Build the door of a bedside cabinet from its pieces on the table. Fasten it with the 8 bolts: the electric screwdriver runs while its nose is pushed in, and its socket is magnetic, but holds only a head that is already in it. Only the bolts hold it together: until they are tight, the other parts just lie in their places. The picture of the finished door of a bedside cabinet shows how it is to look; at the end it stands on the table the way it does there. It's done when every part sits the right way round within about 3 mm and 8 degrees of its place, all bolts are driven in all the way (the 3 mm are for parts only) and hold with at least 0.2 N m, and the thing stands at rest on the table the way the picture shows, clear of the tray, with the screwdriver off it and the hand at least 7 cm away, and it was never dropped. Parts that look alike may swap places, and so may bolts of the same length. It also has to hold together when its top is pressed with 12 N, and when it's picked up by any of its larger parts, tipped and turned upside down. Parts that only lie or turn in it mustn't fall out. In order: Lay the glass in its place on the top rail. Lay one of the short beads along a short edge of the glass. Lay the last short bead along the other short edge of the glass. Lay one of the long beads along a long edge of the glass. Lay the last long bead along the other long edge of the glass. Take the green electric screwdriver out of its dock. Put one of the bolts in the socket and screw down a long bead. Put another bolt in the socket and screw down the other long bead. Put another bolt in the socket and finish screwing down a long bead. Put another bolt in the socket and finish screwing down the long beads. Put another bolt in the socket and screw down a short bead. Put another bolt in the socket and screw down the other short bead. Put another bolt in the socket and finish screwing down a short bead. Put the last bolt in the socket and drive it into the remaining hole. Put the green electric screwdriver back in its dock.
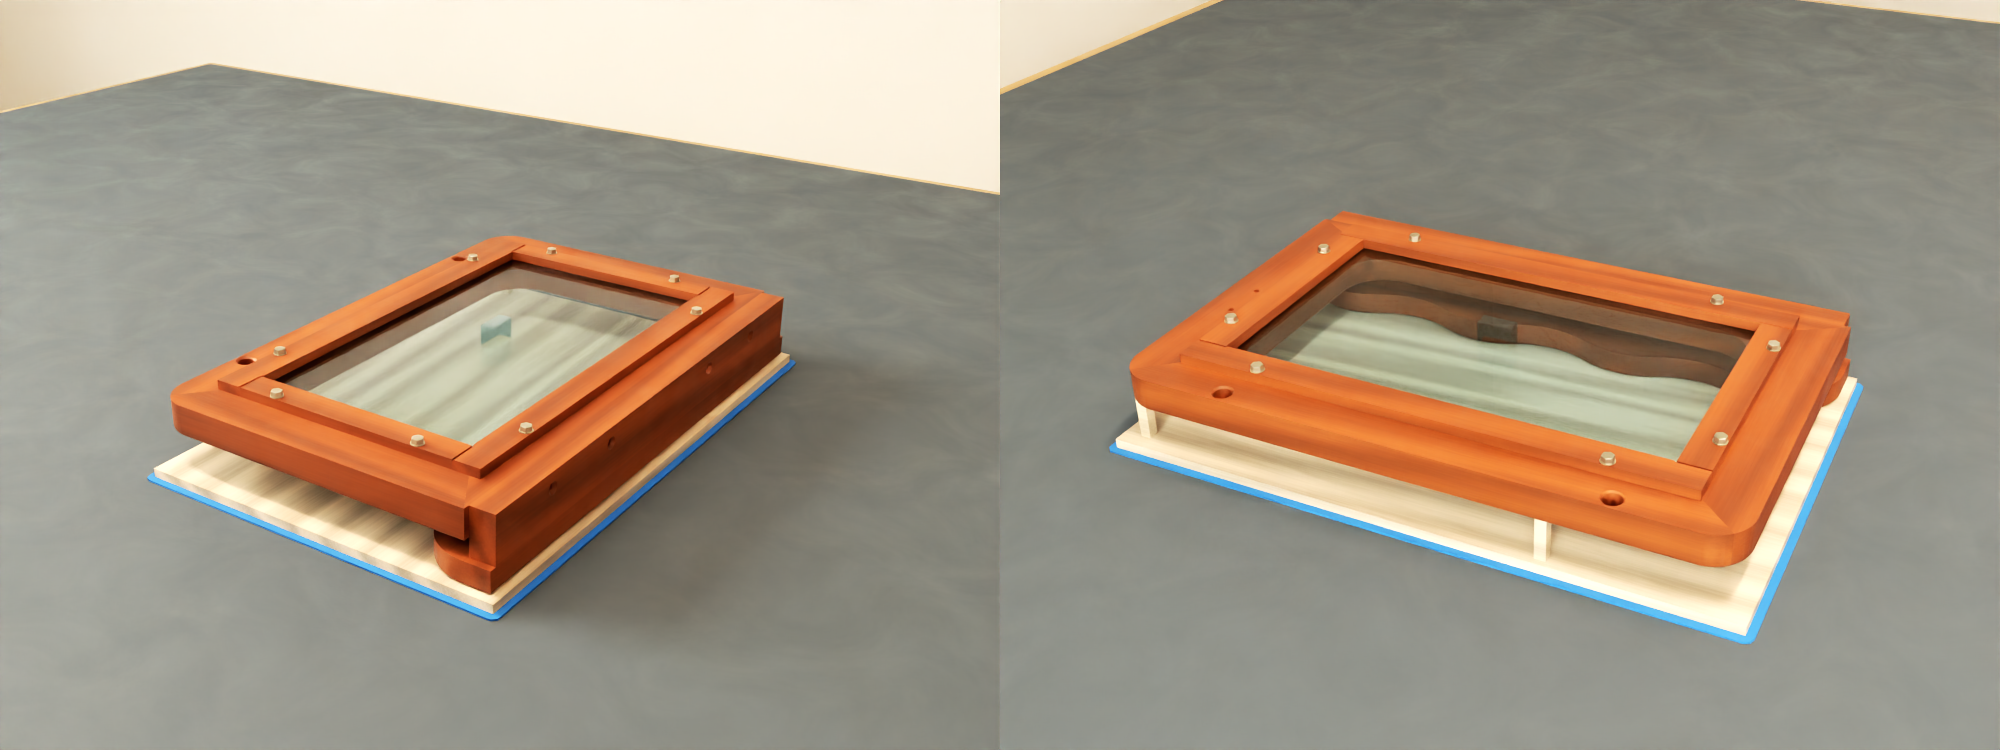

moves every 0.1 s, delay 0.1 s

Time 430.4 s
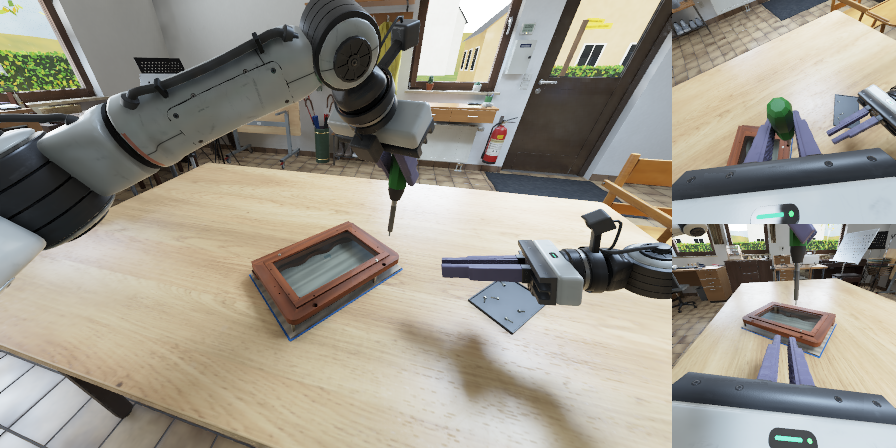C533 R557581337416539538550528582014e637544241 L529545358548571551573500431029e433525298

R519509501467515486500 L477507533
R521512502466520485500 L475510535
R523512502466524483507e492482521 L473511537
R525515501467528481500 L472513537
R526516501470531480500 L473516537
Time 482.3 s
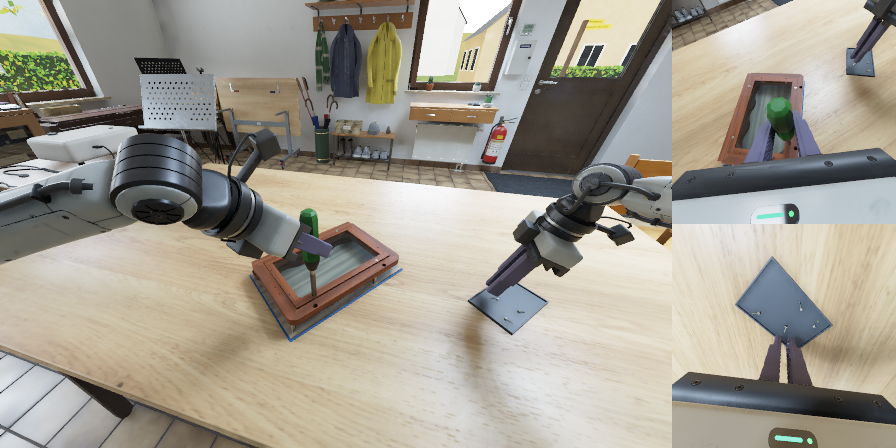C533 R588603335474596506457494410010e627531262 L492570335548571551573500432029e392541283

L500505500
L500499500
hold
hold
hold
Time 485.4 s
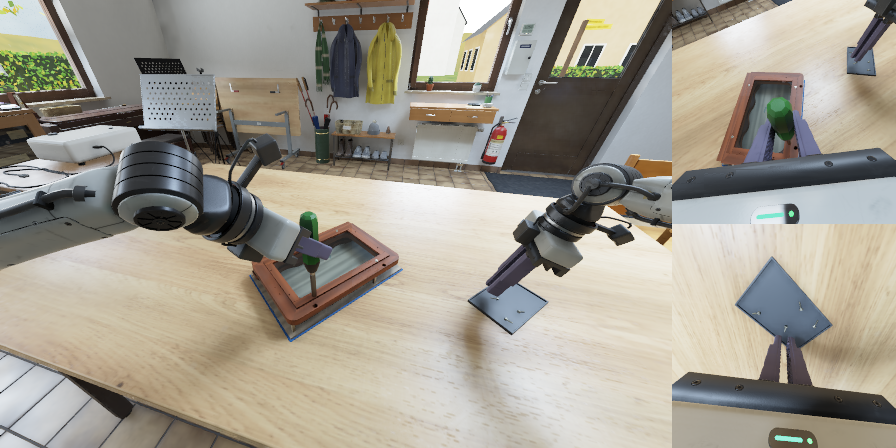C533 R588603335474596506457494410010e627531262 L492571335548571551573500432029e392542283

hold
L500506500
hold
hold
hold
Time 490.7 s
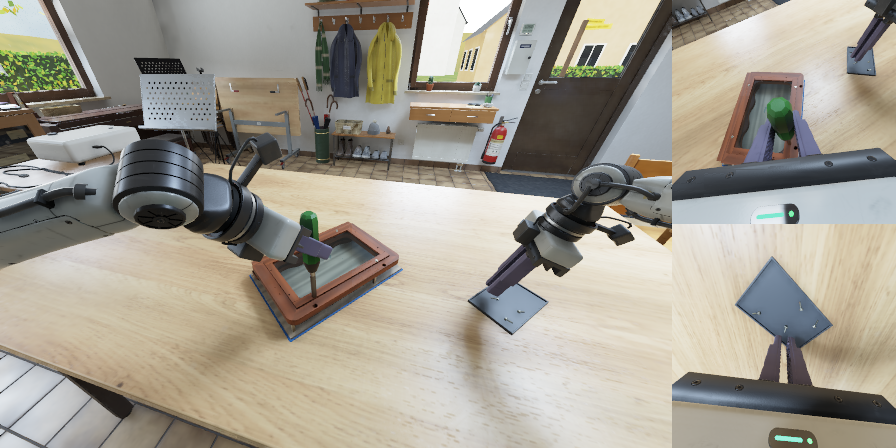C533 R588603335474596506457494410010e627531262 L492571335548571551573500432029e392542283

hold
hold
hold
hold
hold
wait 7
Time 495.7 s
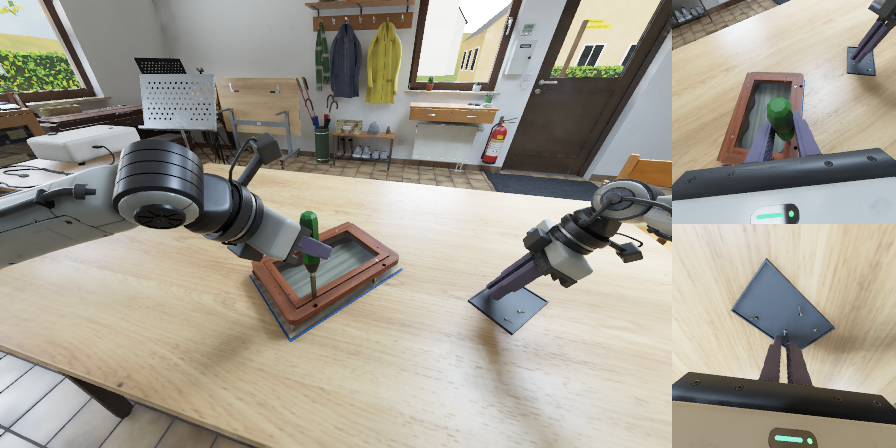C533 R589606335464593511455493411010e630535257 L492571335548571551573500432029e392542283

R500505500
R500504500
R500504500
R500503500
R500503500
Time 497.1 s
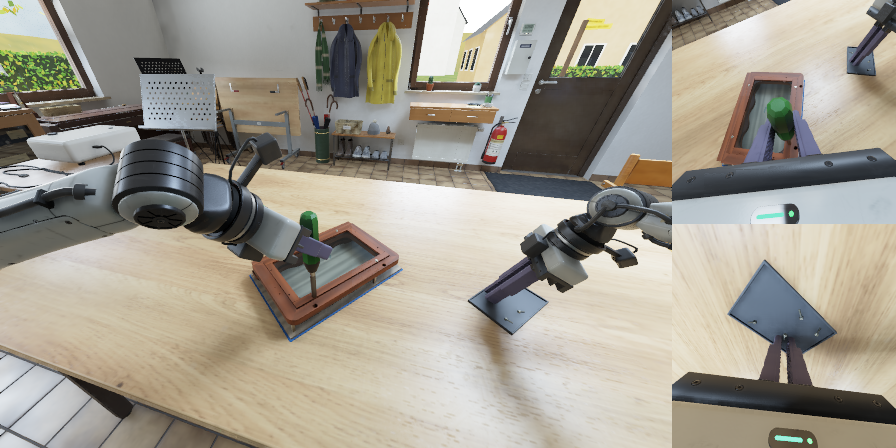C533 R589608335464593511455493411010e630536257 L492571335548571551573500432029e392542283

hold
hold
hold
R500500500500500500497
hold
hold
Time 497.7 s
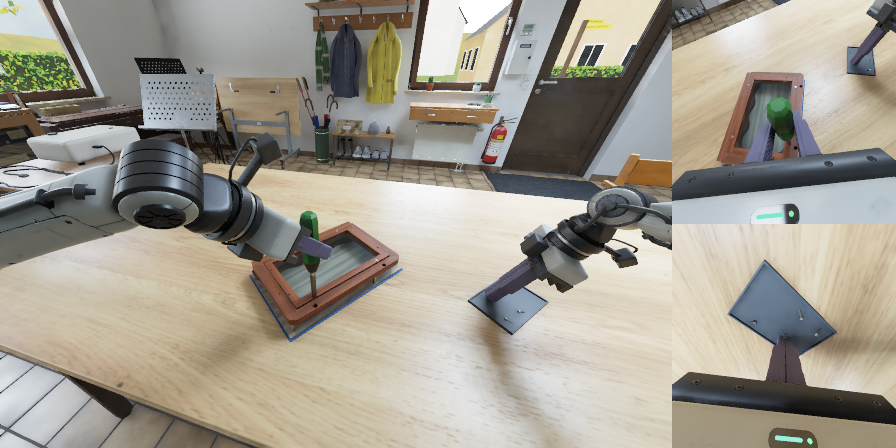C533 R589608335464593511455493411000e630536257 L492571335548571551573500432029e392542283

hold
R500500499499500498500
R501499497496500492505
R501499495494500486500
R502500495493500484500
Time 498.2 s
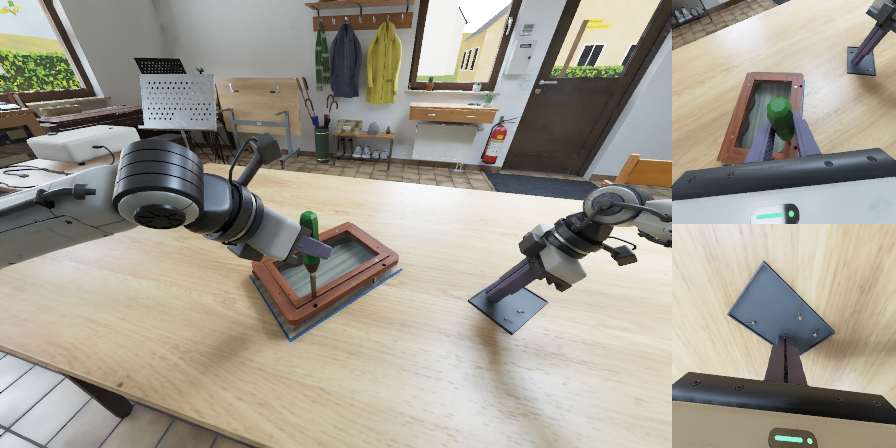C533 R589608334472596508454494411002e628533260 L492571335548571551573500432029e392542283

R502503496493500485500
R501504498493500485500
R501504500494500488514
R500503500497500494507
R500501500499500499495
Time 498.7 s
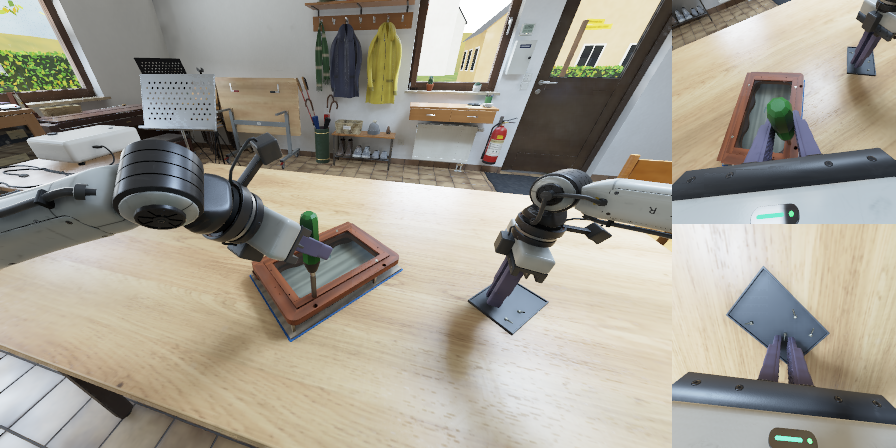C533 R589608333497600496453495412016e621529270 L492571335548571551573500432029e392542283

R500501500500500500500
hold
R499501500500500500497
R500501501500500500497
hold
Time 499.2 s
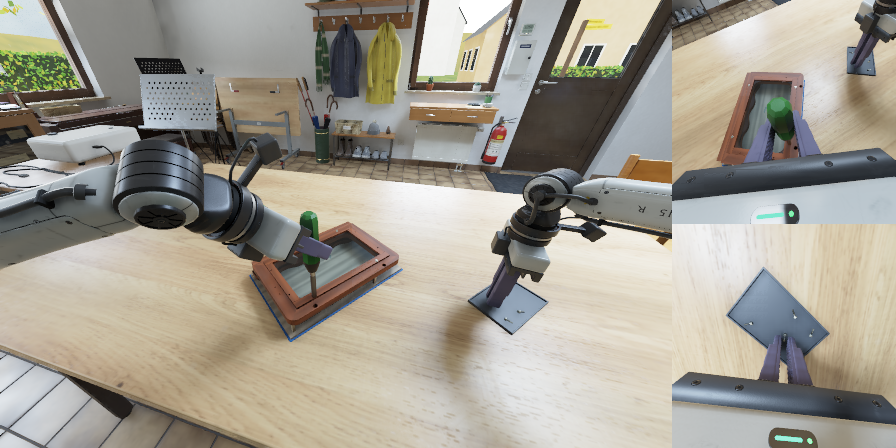C533 R589609333498600495453495412011e620529271 L492571335548571551573500432029e392542283

hold
R499501499500500500497
hold
R500501501500500501497
R500500500500500500500
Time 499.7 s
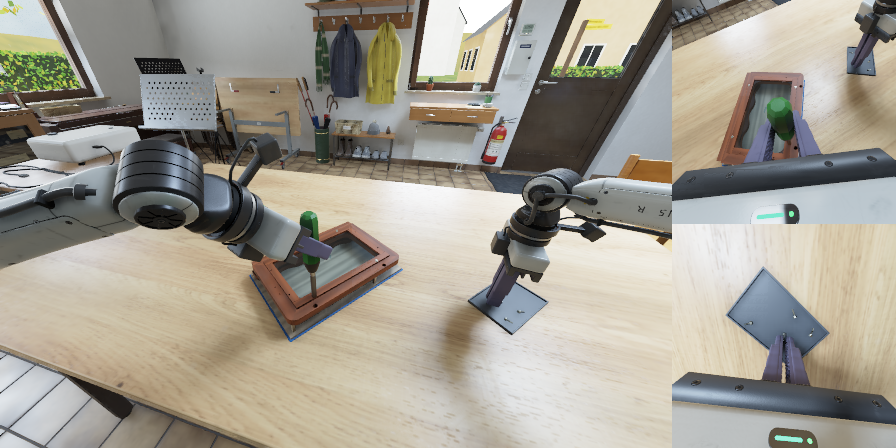C533 R589609333498600495453495412006e620529270 L492571335548571551573500432029e392542283

hold
hold
hold
hold
R500500500500500500505
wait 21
R500497500 L500498500
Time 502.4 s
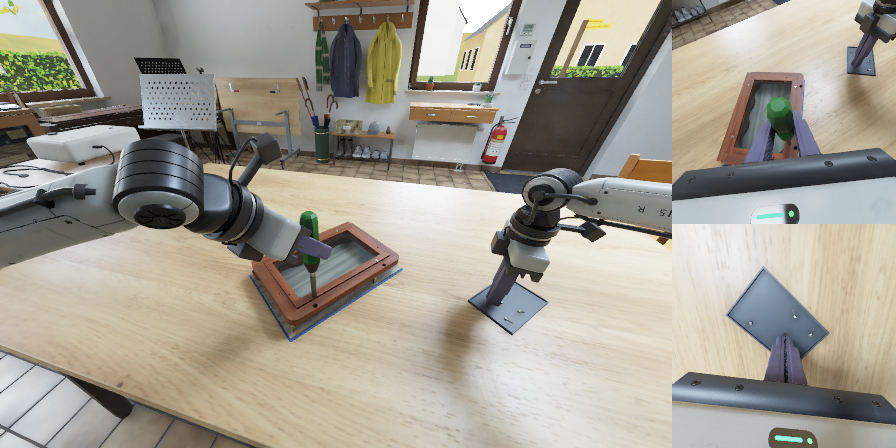C533 R589608333498600495453495412002e620529270 L492571335548571551573500432029e392542283

R500490500 L500495500
R499482499500498501500 L500491500
R497476499501494502500 L500486499
R493476500504486505500 L500482499
R488479500507474510500 L502475501
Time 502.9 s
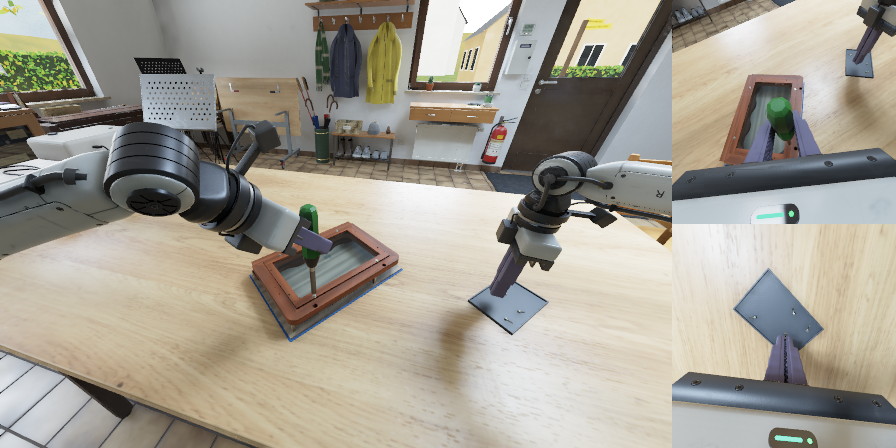C533 R588599333495600498463496407002e622527268 L492566335548571551573500432029e393540284

R484482499510464513500 L508470502
R482485499513459514500 L519472502
R480487499516458513500 L530475503
R480488499520458513500 L539477504
R480488498523459512500e512511480 L543479505e540480516
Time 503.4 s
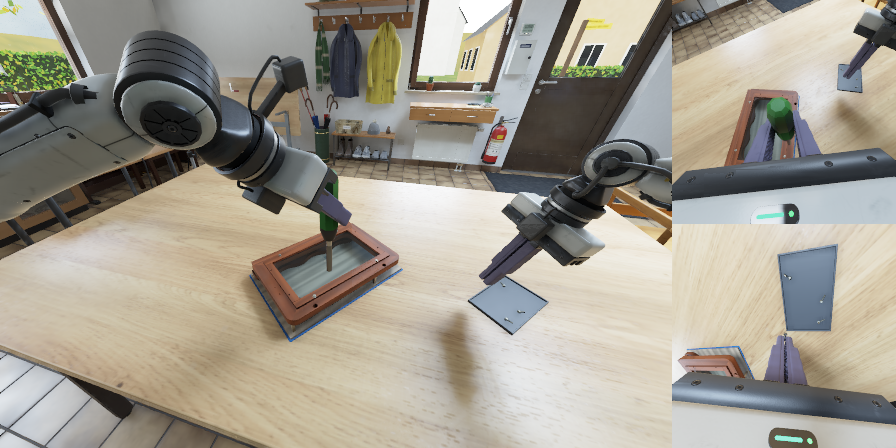C533 R581592334467594511536523410002e630533257 L505551337548572551573500432029e407530291

R481489498525461511500 L544481505
R481489498528462509500 L544483505
R481490498531464508500 L545486506
R481491498533466508500 L545489506
R482492498535468507500 L543491507
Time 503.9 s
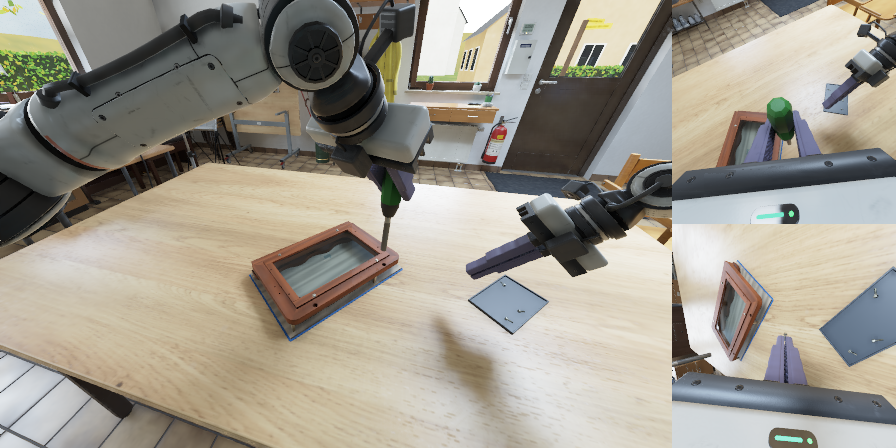C533 R570587336439575525572566478002e635539247 L530543340548572550573500432029e432521297

R482493498538470506500 L535496506e532493501
R482494498539474505500 L521504503
R483494498539477504500 L509507501
R484496498539480503500 L502504501
R485497498539483503500
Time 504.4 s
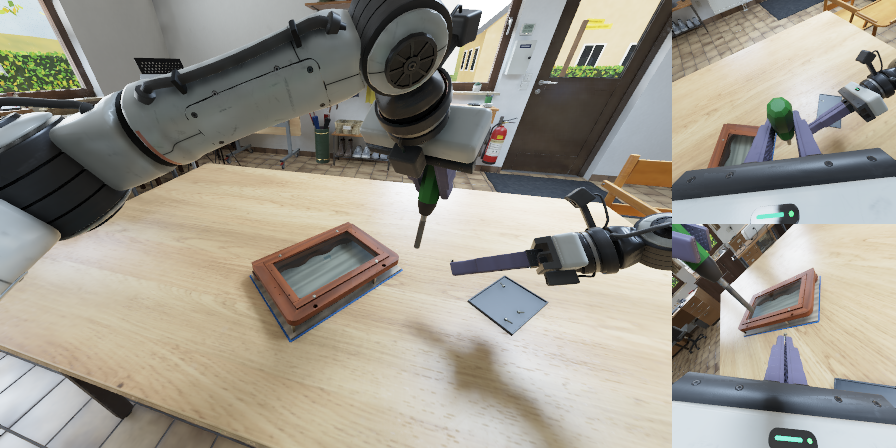C533 R560583338419546536558556559002e636545241 L541545341548571551573500432029e442521297

R485499498539486503500
R484500498539488503500
R479500501532491502500
R473500505522494501500e494510516
R473500507512496501500
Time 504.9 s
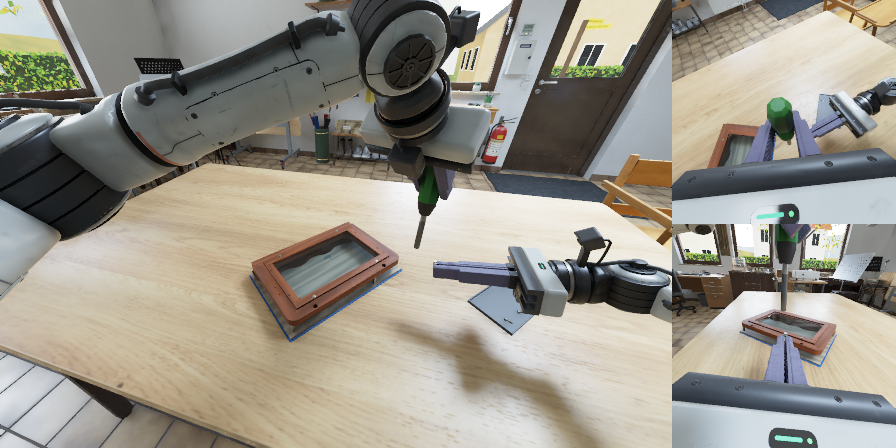C533 R548581338410518539541509591002e635552244 L541545341548571551573500432029e441521297

R478500507505499500500
R487500504
hold
hold
hold
hold
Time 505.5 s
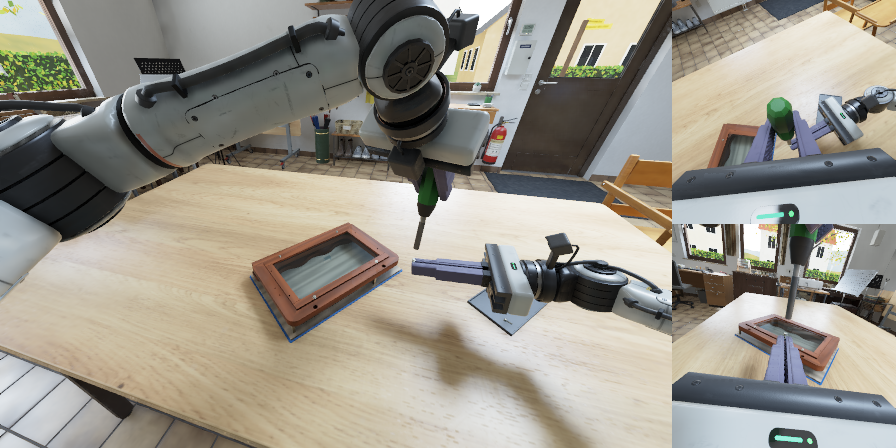C533 R542582340409516539540505591002e634554248 L541545341548571551573500432029e441522297

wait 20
L500500500
L500505499
L500511499
L500512500
L500509500
L500506499
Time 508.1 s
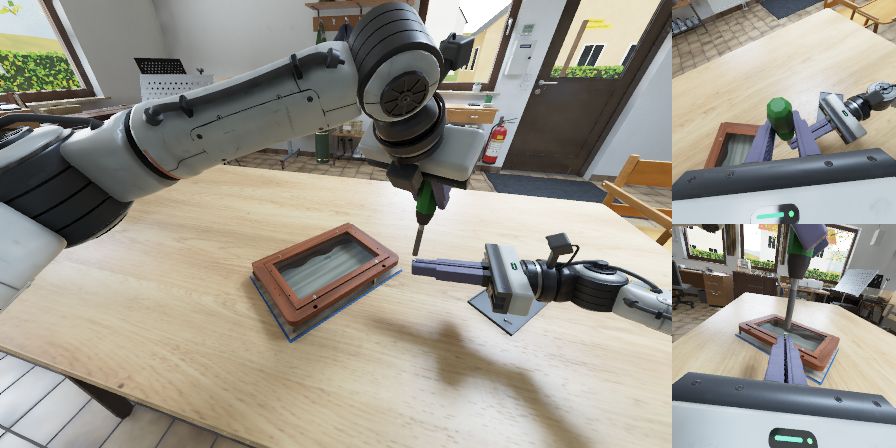C533 R542582340409516539540505591002e634554248 L541550341548571551573500432029e441524298

R500499500 L500505499
L500504500
L500504500
L500505500
L499507500
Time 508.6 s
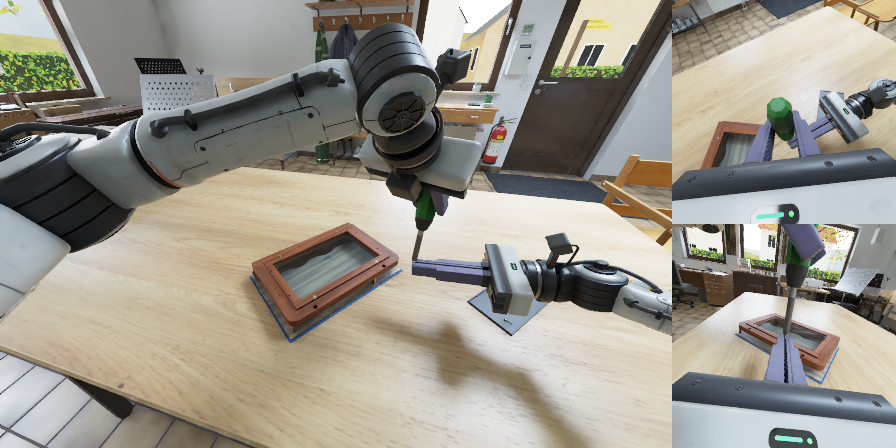C533 R542582340410517539541505591002e634554248 L541552341548571551573500432029e440526298

R499497500 L499509500
L500510500
hold
hold
L501501499
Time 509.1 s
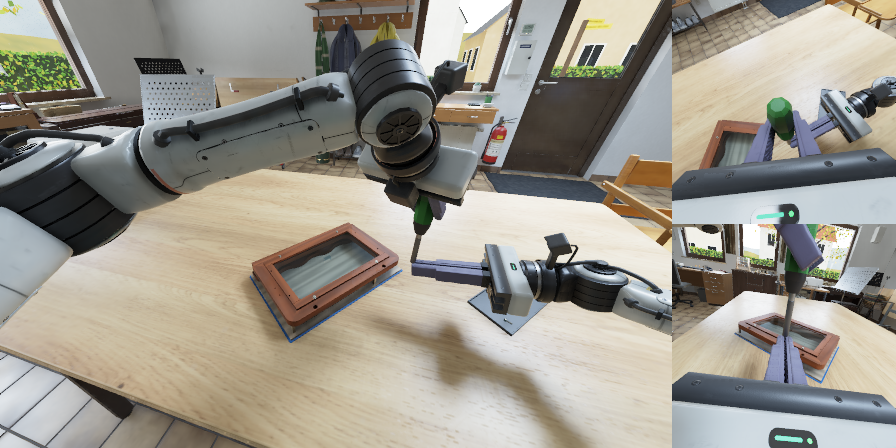C533 R542582340410517539541505591003e634554248 L541554341548571551573500432029e440527298

L500498499
L501498499
hold
L501502499
hold
hold
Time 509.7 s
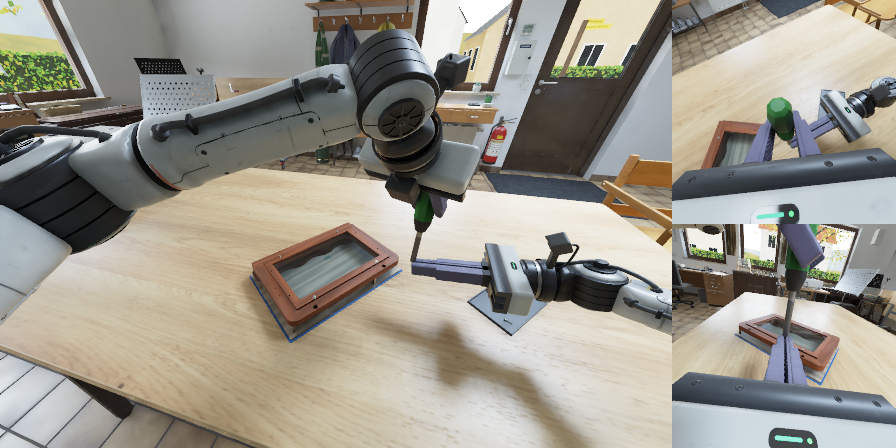C533 R542582340409517539540505591002e634554248 L541553341548571551573500432029e440526298

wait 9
R500499500500500501514
R500499500500500501509
L500500500
hold
L500497500
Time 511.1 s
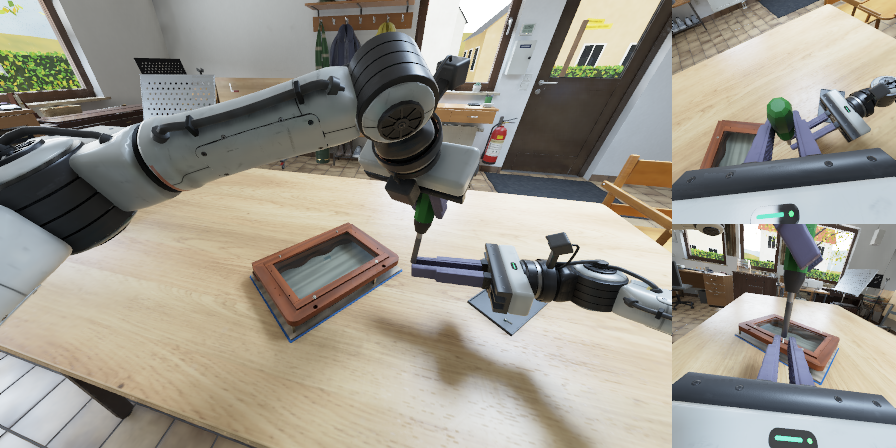C533 R542581340409516539540505591016e633554248 L541554341548572551573500432029e440526298

hold
R500501500
L500498500
L500497500
L500495500
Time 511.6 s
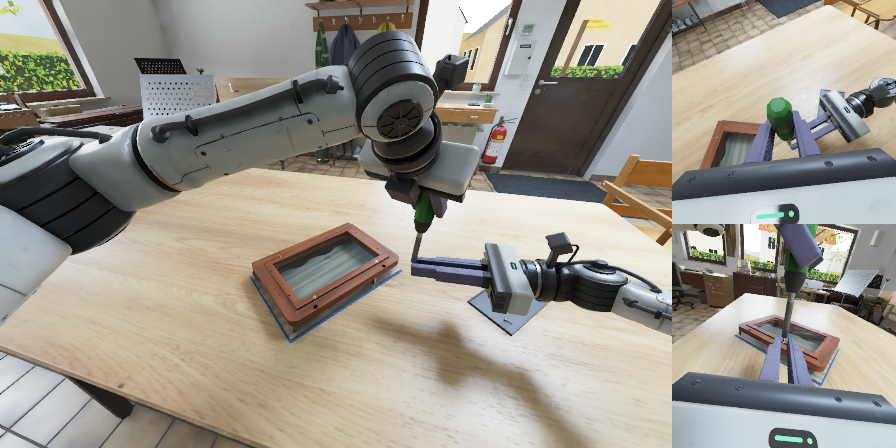C533 R542581340409516539540506591011e633554248 L541553341548571551573500432029e440526298

L500493500
L500489499
L500486499
L500486500
L500489500
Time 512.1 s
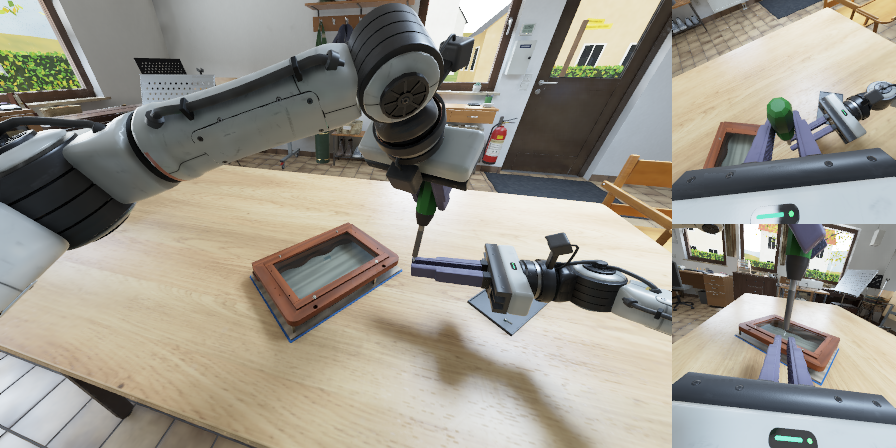C533 R542581340409516539540506591011e633554248 L541548341548571551573500432029e441523298

L500493500
L500496500
hold
hold
hold
hold
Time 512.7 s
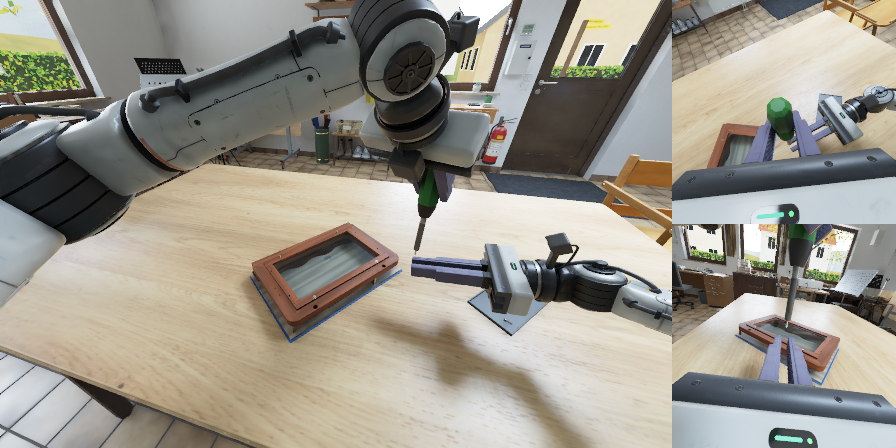C533 R542581340409516539540506591011e633554248 L541545341548571551573500432029e442522297

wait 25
R501500500 L499499500
R507499497 L493498501
R515498494500500499503 L485498502e485499498
R525496491496499495500e507487486 L471498504
R534496488490499489500 L459498507
R533499489484499481496 L456499507
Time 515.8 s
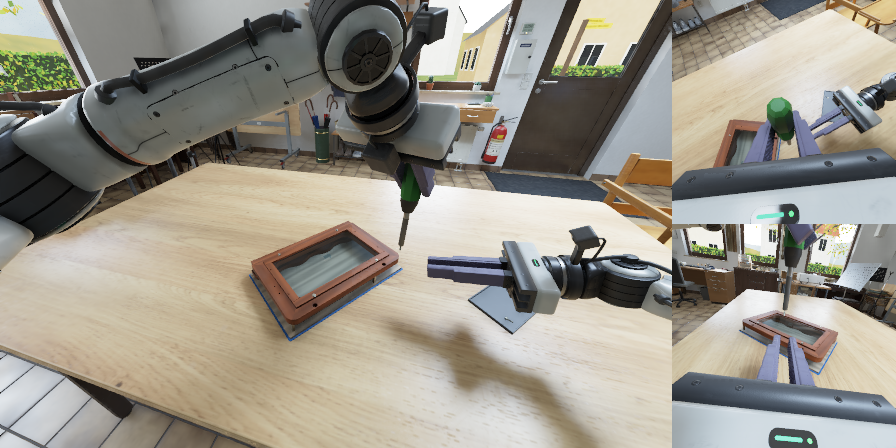C533 R553579336411526537540509591014e636548242 L529543344548571551573500432029e430523297

R528506491478499474500 L459502506
R529510492475500469500 L459503507
R534513491474502465500 L455505509e461509489
R538516490473505461500 L452507509
R540517490475507459500 L451509508
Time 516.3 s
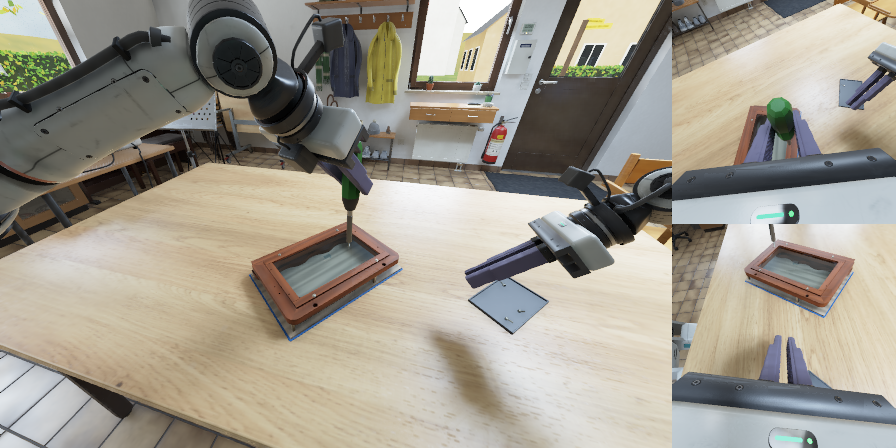C533 R569585331446583512553523581011e633539252 L504546348548571551573500432029e409528292

R540519490477507458500 L453511507
R540520490479508457500 L453512508
R538520491483508459500e469483539 L453514509e467513479
R533519492487506464500 L454515508
R523518494491504473500 L458516506
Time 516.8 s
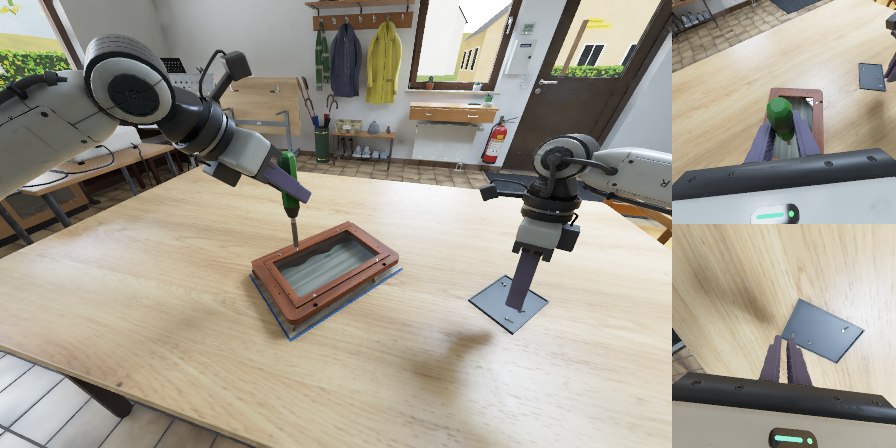C533 R590596327516597481575500566011e619530273 L478554353548571551573500431029e390537281

R512518497495502486500 L465518506
R504514498498500495500 L476519504
R501507499 L489517501
L497511500
R499501500500500500500 L499505500
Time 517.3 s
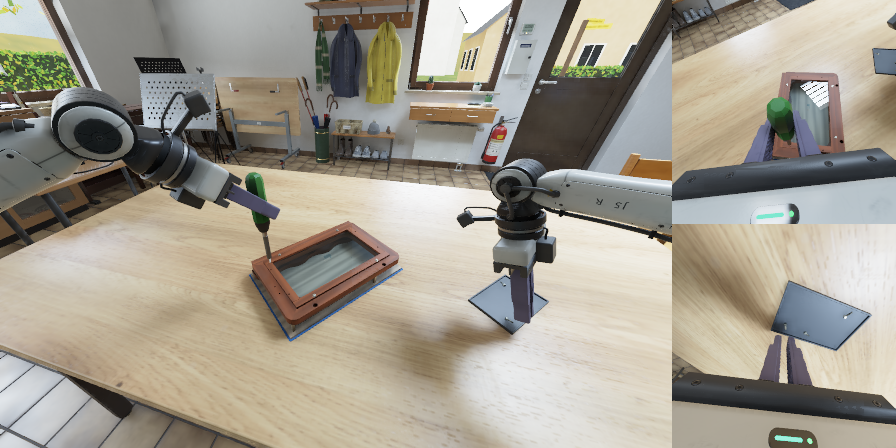C533 R593602326529593476576493565011e615531277 L466563355548571551573500432029e383543274

hold
R500500500
L501499499
hold
hold
hold
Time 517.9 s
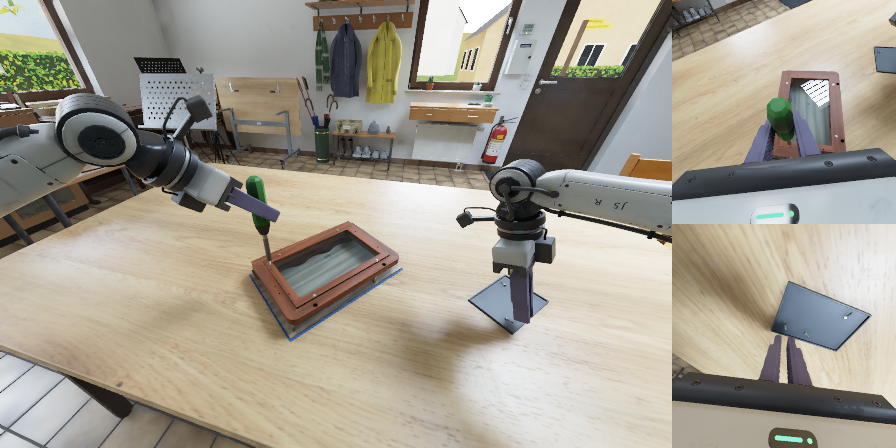C533 R593602326529593476576493565011e615531277 L466563355548571551573500432029e383543274

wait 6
L499500500
L499503499
L500505499
L500505499
L499504499
L499503499
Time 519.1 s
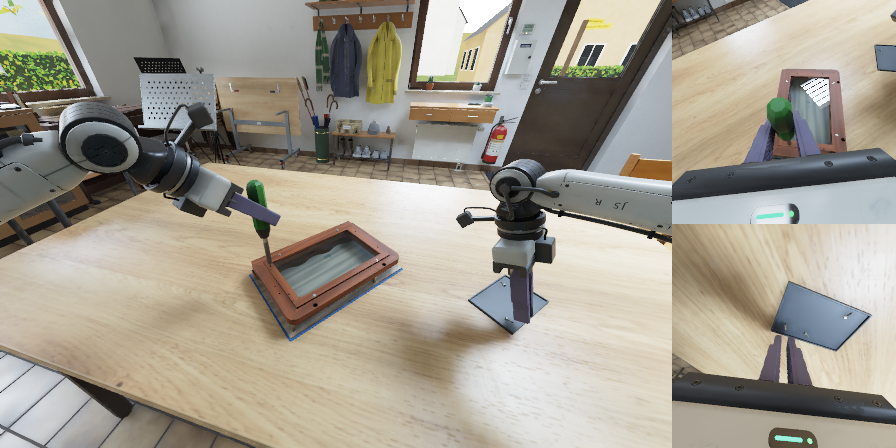C533 R593602326529593476576493565011e615531277 L466566354548571551573500432029e382544273

L500502500
L500502500
L500501500
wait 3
L500500500
hold
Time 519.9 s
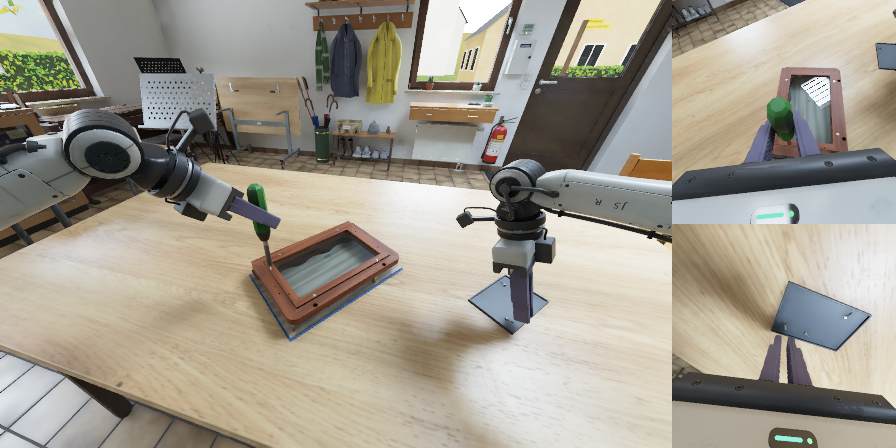C533 R593602326529593476576493565011e615531277 L466567354548571551573500432029e382545273

hold
hold
L500499499
hold
L500499499
hold
L500500500
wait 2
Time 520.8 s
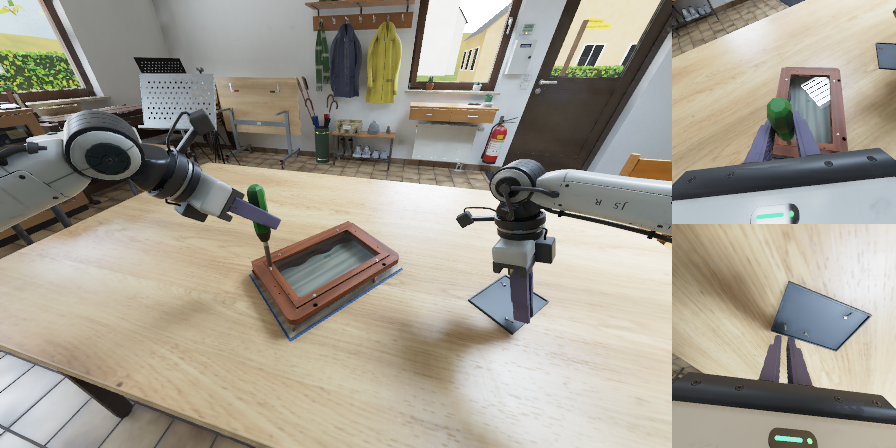C533 R593602326529593476576493565011e615531277 L466568354548571551573500432029e382545273

L500499500
L500500500
hold
hold
L500500499
L500501500
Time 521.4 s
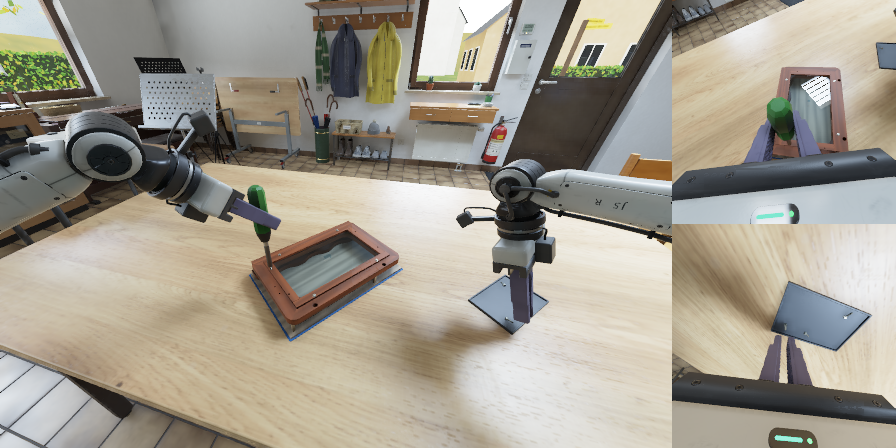C533 R593602326529593476576493565011e615531277 L466568354548571551573500432029e382545273

L500501500
L500501500
L500501499
L500501499
L500501500
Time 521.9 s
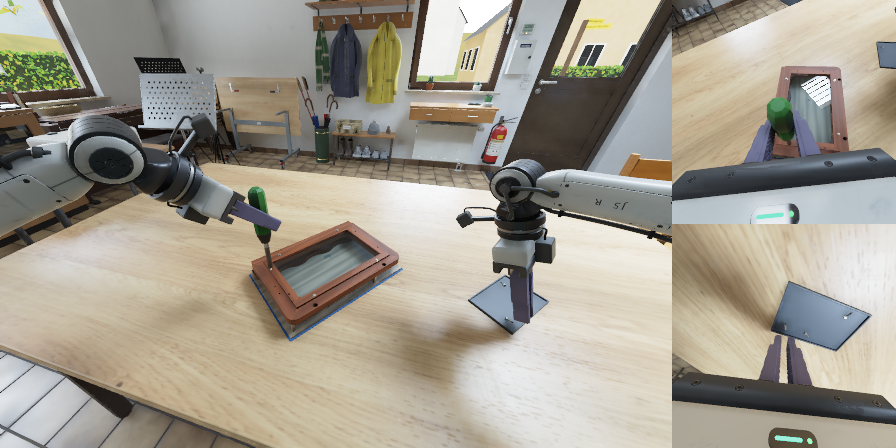C533 R593602326529593476576493565011e615531277 L466569354548571551573500432029e382545273

L500502500
L500502500e498498498
L500503500
L500504500
L500505500
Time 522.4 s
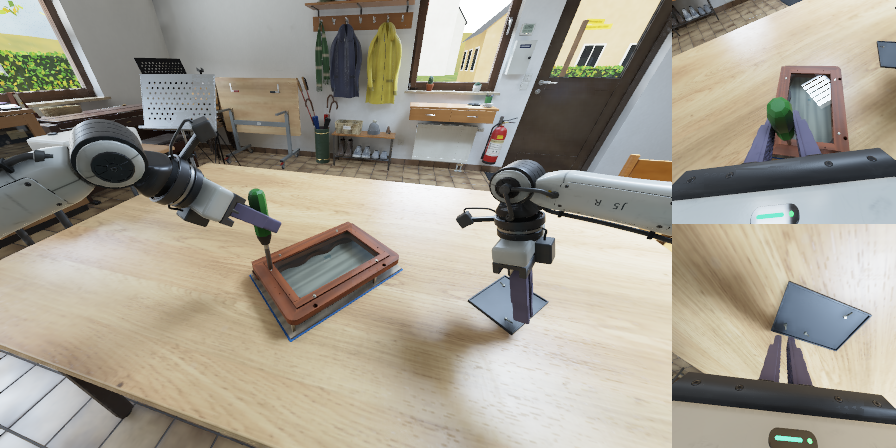C533 R593602326529593476576493565011e615532277 L466570354548571551573500432029e382545273

L500505500
L500499500
hold
hold
hold
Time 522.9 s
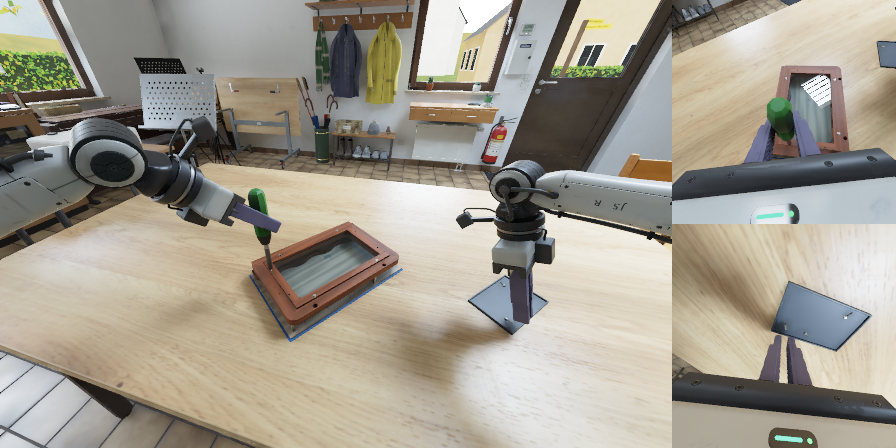C533 R593602326529593476576493565011e615532277 L466570354548571551573500432029e382545273

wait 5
L500501500
L500502500
L500503500
L500504500
L500505500
L500506500
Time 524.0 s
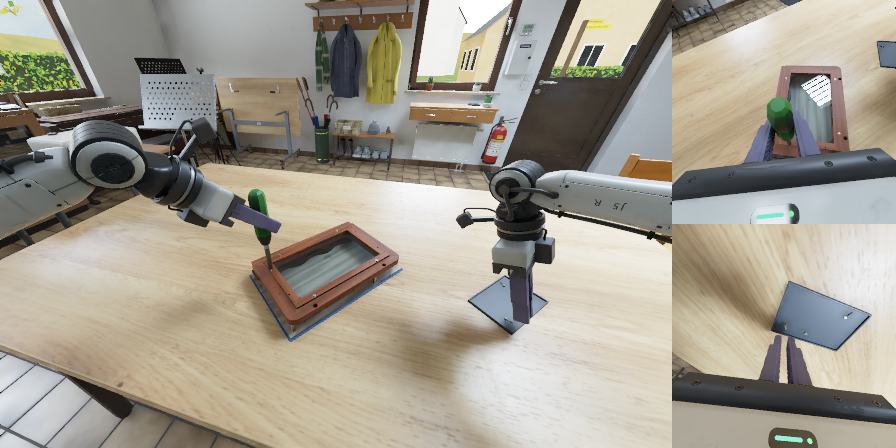C533 R593602326529593476576493565011e615532277 L466570354548571551573500432029e382545273

hold
L500506500
hold
hold
hold
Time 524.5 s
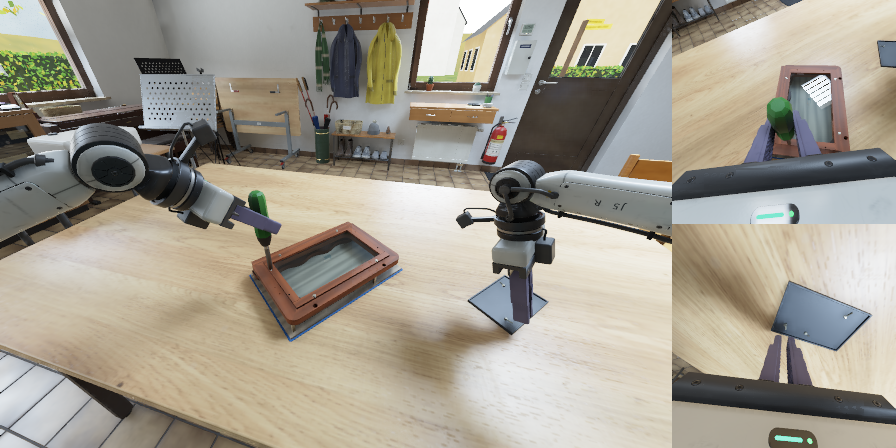C533 R593602326529593476576493565011e615532277 L466570354548571552573500432029e381546273

hold
hold
L501506500
hold
hold
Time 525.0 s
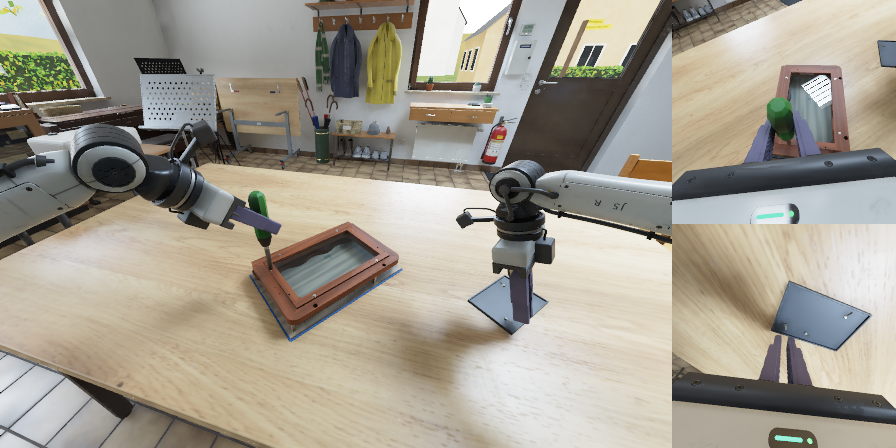C533 R593602326529593476576493565011e615532277 L466571354548571552573500432029e381546273

hold
L500506501
hold
hold
hold
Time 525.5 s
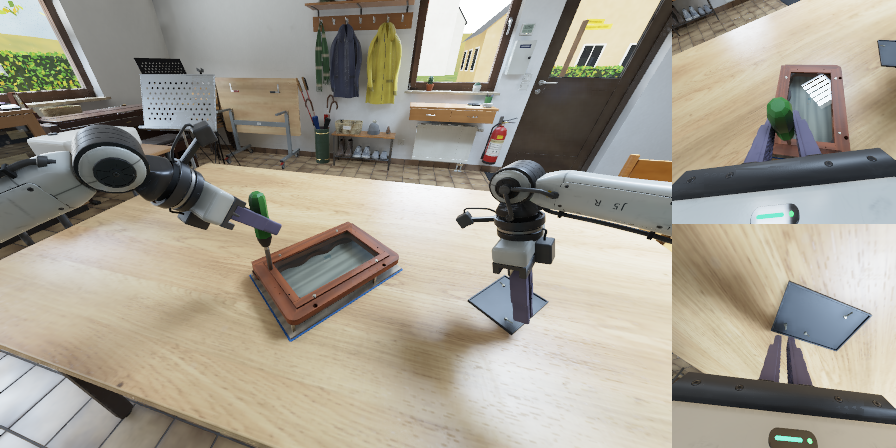C533 R593602326529593476576493565011e615532277 L466571354548571551573500432029e381546273

hold
L500506500
hold
hold
hold
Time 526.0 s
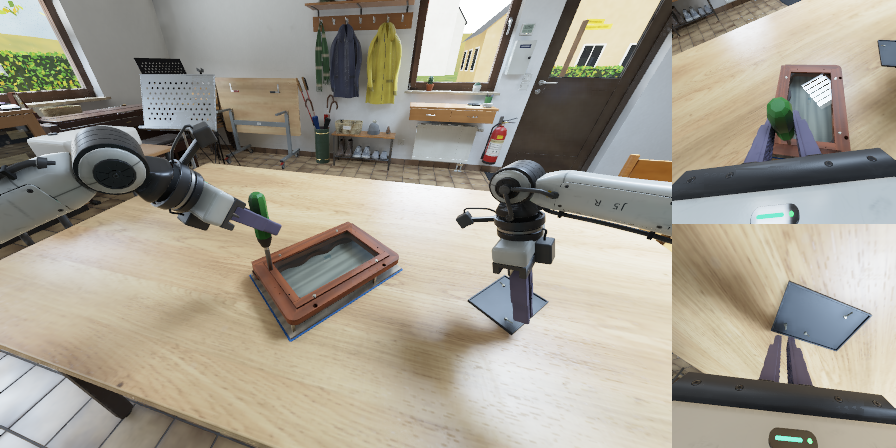C533 R593602326529593476576493565011e615532277 L466571354548571552573500432029e381546273

hold
hold
L500506500
hold
hold
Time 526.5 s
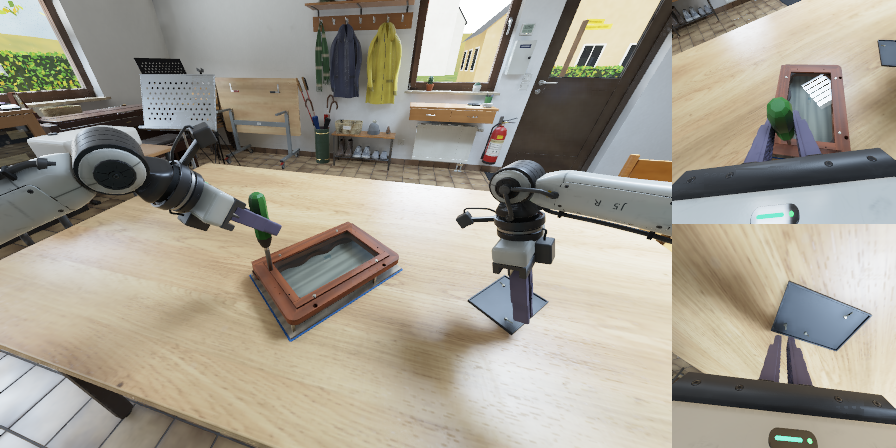C533 R593602326529593476576493565011e615532277 L466571354548571552573500432029e381546272

L500506501
hold
hold
L501506500
hold
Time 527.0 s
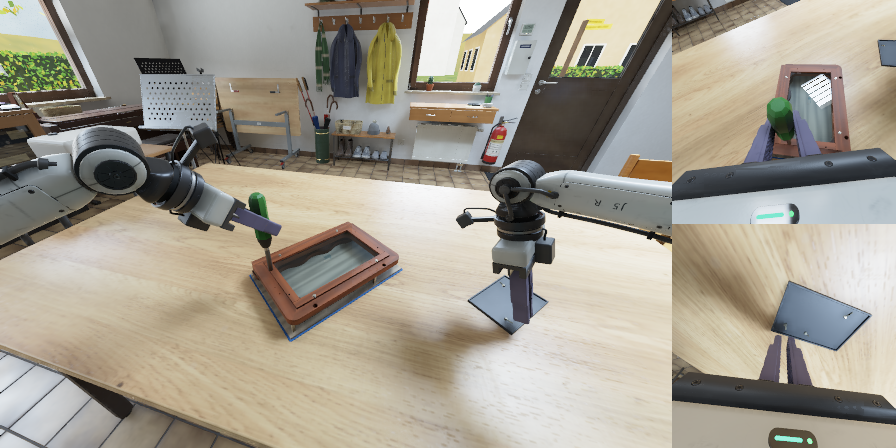C533 R593602326529593476576493565011e615532277 L466572354548571551573500432029e381546273

hold
hold
L500506500
hold
L501506500
